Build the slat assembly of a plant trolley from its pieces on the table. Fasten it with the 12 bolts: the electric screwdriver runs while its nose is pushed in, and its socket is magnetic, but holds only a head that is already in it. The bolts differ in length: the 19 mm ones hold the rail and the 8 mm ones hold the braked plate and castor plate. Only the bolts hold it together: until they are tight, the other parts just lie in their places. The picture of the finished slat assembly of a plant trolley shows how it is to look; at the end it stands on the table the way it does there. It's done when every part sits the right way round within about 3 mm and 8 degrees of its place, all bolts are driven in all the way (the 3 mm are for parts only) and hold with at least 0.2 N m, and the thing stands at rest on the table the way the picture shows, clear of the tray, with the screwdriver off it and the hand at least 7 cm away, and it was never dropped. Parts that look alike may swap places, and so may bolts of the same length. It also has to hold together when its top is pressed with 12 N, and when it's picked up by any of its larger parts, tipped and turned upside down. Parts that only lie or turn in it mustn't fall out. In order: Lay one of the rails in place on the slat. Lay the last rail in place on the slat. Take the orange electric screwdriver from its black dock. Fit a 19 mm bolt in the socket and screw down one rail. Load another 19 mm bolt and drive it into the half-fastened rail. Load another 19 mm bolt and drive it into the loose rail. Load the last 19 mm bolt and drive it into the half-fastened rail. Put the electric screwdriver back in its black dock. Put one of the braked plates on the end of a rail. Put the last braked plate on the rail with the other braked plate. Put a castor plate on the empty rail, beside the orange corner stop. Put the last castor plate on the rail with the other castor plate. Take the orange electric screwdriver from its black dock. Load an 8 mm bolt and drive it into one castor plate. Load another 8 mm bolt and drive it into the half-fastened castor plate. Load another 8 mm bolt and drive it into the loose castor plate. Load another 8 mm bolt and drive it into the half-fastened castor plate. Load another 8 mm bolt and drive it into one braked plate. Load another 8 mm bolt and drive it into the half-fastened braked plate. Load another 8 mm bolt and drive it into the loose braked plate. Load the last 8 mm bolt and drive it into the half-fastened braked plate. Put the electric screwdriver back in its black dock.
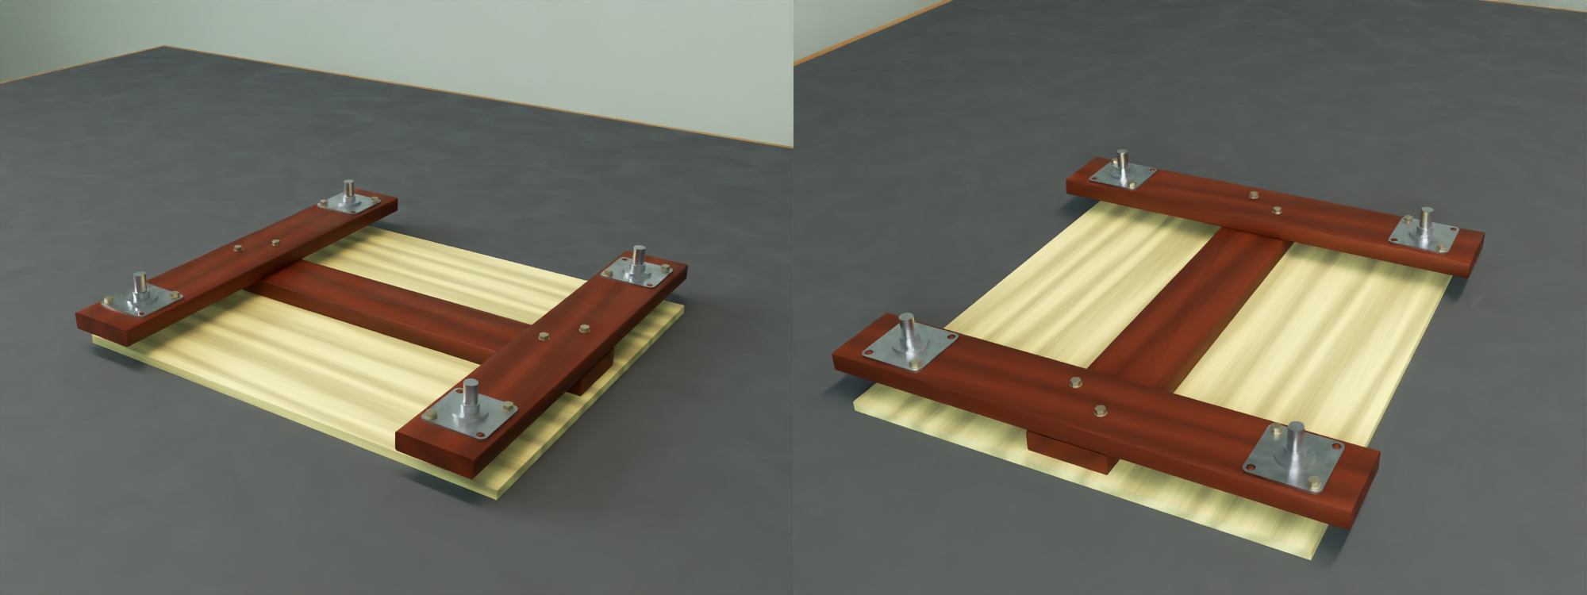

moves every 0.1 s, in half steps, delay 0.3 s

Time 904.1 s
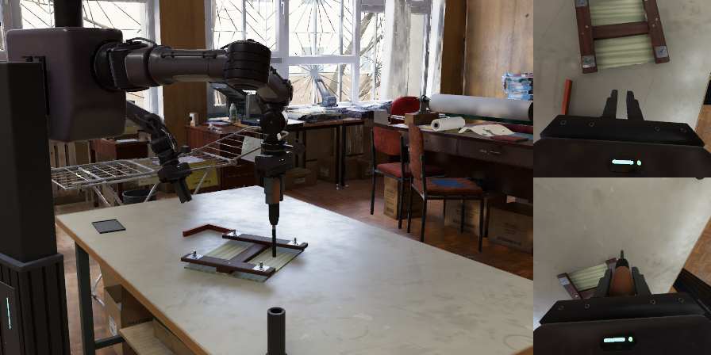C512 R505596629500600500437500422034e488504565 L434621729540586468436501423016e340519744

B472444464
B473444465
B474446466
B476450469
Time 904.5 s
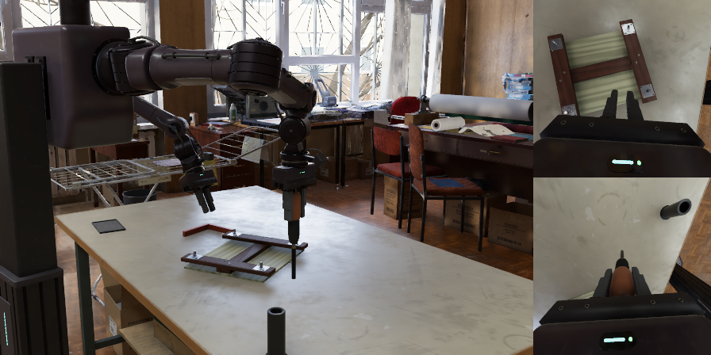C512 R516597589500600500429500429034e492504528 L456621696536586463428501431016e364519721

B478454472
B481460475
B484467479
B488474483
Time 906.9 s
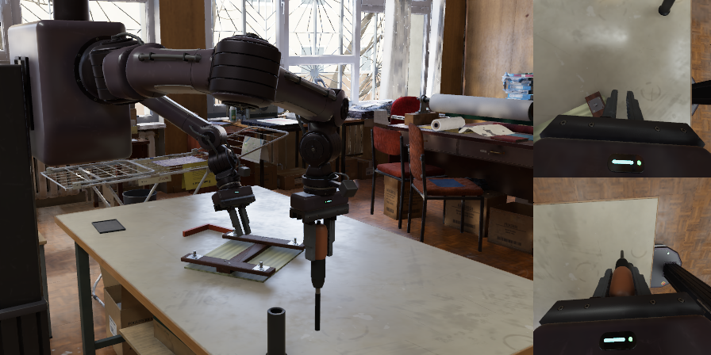C512 R524595524500600500419500441034e490504463 L483621640529586458417501444016e399520676

R441458552500474500500
R439480556500474500500e528474538
R443498553500478500500e531466544
R454504541500484500500
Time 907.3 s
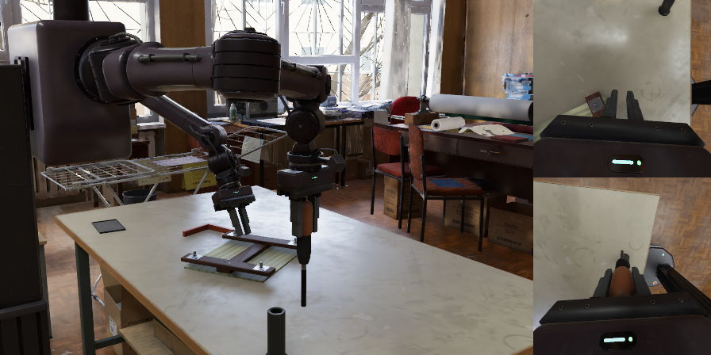C512 R517586530500600500427500431034e490502464 L483621640529586458417501444016e399519676

R466506526500490500500
R482502512500494500500
hold
hold
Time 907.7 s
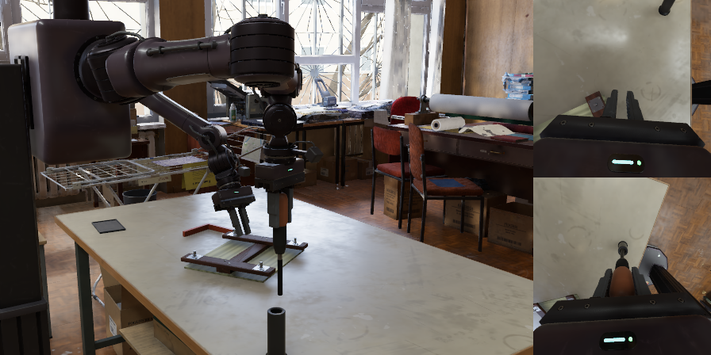C512 R505585542500600500441500419034e496497471 L483621640529586458417501444016e399519676

hold
hold
hold
hold
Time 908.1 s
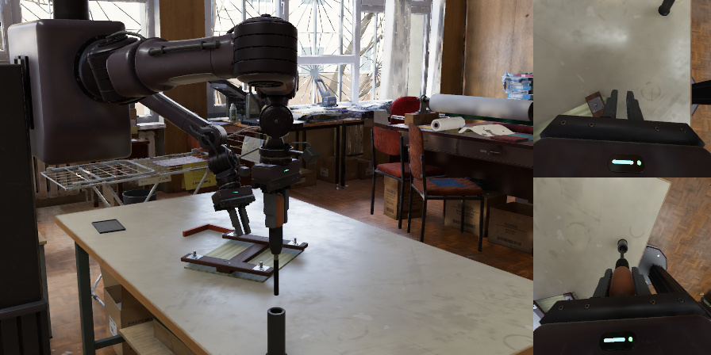C512 R503585543500600500442500418034e497497473 L483621640529586458417501444016e399519676

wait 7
R498500499
R498508499
R497520498
R497534498
R497544501e508506513
R497550501
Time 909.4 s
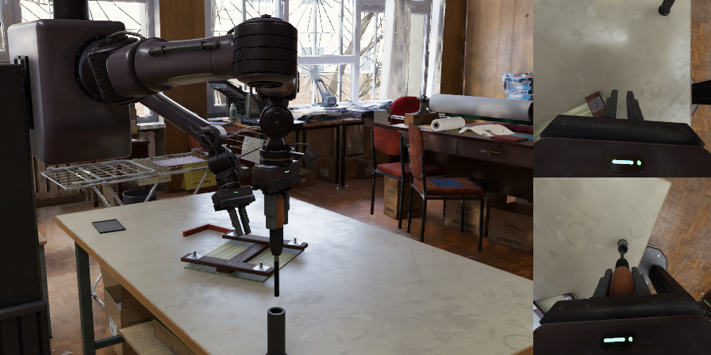C512 R504586543500600500442500418034e497498473 L483621640530586458417501444016e399519676

R497554501
R497558498
R499558497
R498556499
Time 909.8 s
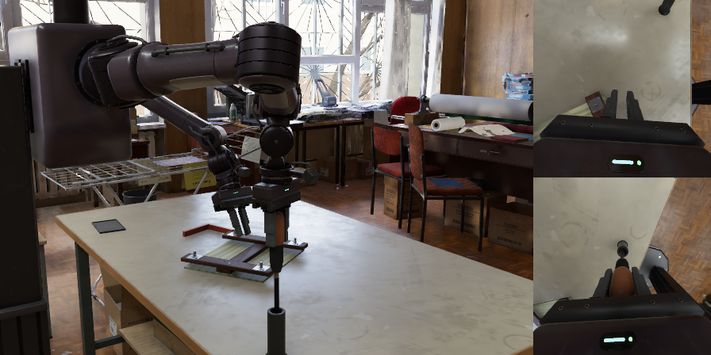C512 R504596543500600500442500418034e498500475 L483621640529586458417501444016e398520677

R496548499e508526513
R496536499
R498526499
R498520499
